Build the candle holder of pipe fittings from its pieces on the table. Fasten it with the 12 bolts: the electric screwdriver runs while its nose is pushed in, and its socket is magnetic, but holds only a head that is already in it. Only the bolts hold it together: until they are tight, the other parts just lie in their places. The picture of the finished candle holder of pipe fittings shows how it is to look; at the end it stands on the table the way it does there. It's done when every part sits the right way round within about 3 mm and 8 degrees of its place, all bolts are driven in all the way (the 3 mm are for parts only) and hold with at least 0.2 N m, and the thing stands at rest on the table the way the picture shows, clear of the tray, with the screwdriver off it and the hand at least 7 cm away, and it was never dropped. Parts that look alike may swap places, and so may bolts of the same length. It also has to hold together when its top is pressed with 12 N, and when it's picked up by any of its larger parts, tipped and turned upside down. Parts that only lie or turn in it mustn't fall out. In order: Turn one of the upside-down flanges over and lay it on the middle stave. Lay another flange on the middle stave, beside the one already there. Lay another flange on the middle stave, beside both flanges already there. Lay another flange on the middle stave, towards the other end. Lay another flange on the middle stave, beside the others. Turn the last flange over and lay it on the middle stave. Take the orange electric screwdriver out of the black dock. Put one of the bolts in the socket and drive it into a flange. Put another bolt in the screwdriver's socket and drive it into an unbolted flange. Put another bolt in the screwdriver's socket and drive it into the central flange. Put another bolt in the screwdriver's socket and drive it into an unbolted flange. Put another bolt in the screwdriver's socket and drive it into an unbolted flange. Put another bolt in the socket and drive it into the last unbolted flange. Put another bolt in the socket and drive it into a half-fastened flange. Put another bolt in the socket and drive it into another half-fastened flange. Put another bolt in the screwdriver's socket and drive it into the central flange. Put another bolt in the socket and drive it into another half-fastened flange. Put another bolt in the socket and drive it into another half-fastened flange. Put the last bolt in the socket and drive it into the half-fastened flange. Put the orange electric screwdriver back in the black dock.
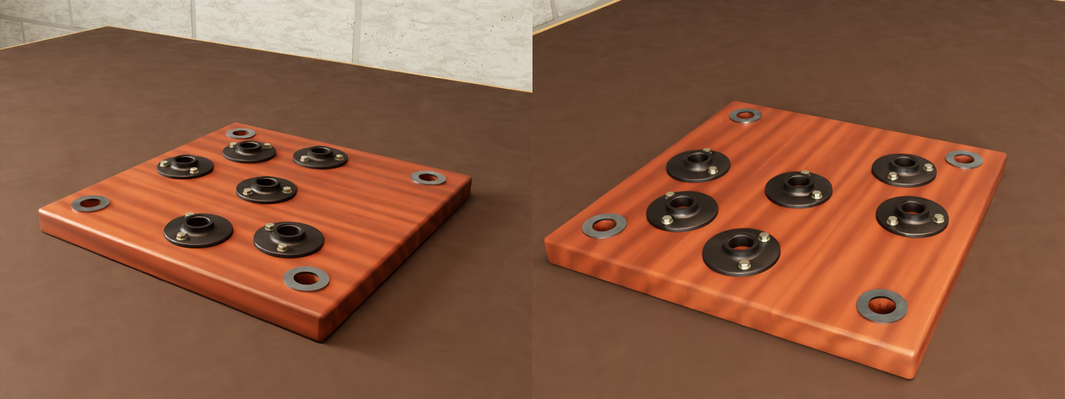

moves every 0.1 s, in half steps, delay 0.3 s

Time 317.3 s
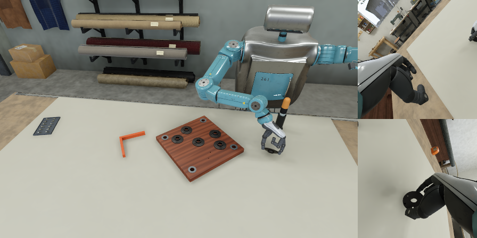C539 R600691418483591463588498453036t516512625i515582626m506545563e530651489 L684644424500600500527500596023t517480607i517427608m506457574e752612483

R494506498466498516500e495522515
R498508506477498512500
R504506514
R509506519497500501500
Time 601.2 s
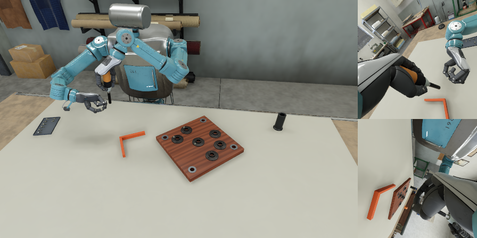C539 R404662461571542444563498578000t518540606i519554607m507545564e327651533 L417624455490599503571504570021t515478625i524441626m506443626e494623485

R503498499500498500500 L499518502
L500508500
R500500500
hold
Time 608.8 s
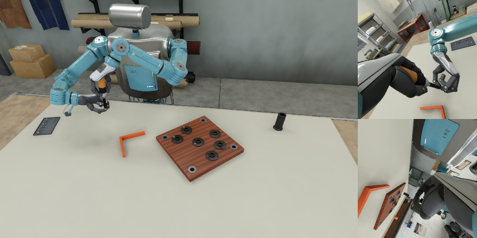C539 R408660459580537453551500586000t518540607i519554608m507545564e336651525 L411632456489599503577506563021t515478625i524441626m506443626e492626485

hold
hold
hold
hold
hold
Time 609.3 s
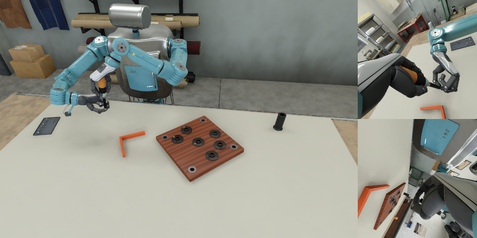C539 R408660459580537453551500586000t518540607i519554608m507545564e336651525 L411632456489599503577506563021t515478625i524441626m506443626e493626485

hold
L500500500
L498502499
hold
L499502502
hold
L500500500
hold
Rt499504497
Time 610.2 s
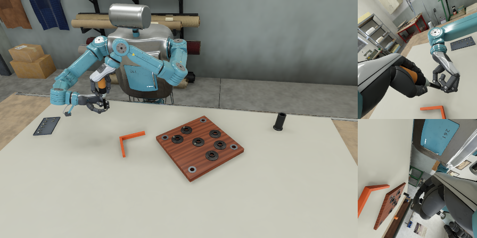C539 R408660459580537453551500586000t518540607i519554608m507545564e336651525 L411632456489599503577506563021t515478625i524441626m506443626e493626485

L500500500
hold
hold
hold
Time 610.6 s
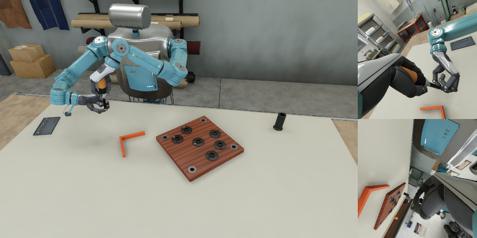C539 R408660459580537453551500586000t518540607i519554608m507545564e336651525 L411632456489599503577506563021t515478625i524441626m506443626e493626485

L501500503
Rt500503498 L499500502
L500500500
L500496500
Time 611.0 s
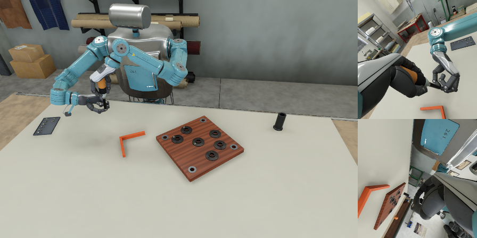C539 R408660459580537453551500586000t518540606i519554608m507545564e336651525 L411633456489599503577506563021t515478625i524441626m506443626e493626485

L501490498
L503484499
L508480500
L515480500
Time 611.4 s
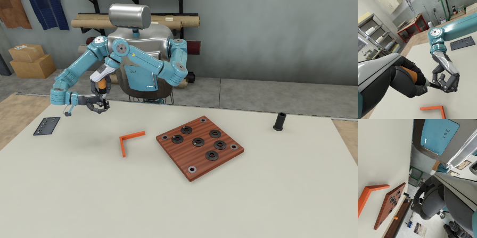C539 R408660459580537453551500586000t518540606i519554608m507545564e336651525 L411633456490599503577506563021t515478625i524441626m506443626e493626485

L517486499
L516494501
hold
L502498501
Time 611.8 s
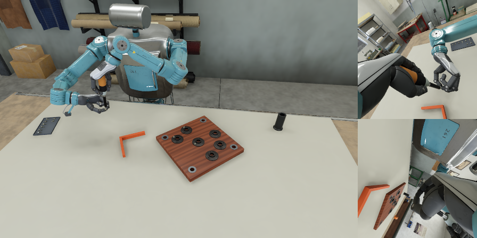C539 R408660459580537453551500586000t518540606i519554608m507545564e336651525 L412629456489599503577506563021t515478625i524441626m506443626e493624485

hold
hold
hold
hold
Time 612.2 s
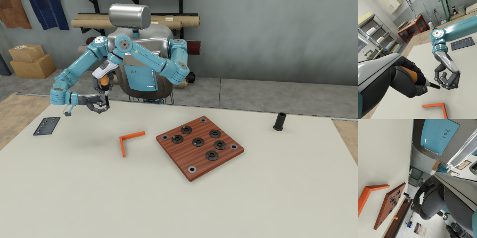C539 R408660459580537453551500586000t518540606i519554608m507545564e336651525 L414628456489599503577506563021t515478625i524441626m506443626e495625485

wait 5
Ri501497497
hold
hold
Rt500503499
hold
hold
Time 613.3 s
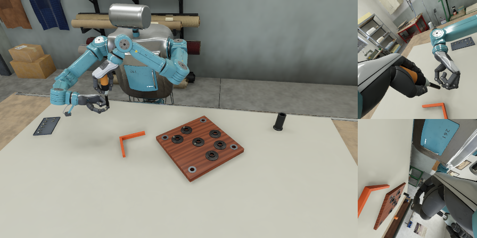C539 R408660459580537453551500586000t518540606i519554607m507545564e336651525 L414628456489599503577506563021t515478625i524441626m506443626e495624485

hold
hold
hold
hold
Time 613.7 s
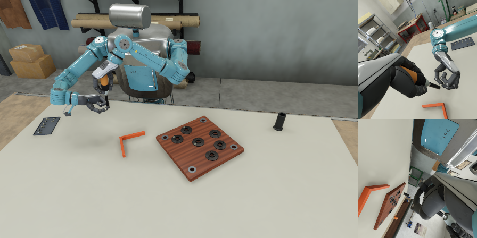C539 R408660459580537453551500586000t518540606i519554607m507545564e336651525 L414628456489599503577506563021t515478625i524441626m506443626e495624485

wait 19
L501502504496502501500
L500508508491506501500
L499512510487508500500
L500512508487510500500
L500508506491506501500
hold
